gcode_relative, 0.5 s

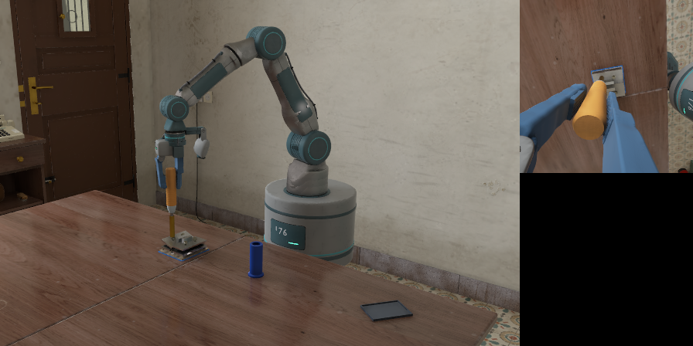R 487 -225 985, 0 0 -100, -85 52 0, 32. Base. Camera 1752 979 1505, -79 -55 -27, -57 82 1

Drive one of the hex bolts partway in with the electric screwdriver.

G91 G1 X0.3 Y-0.4 Z5.6 A0.0 B0.0 C0.0 S0.0
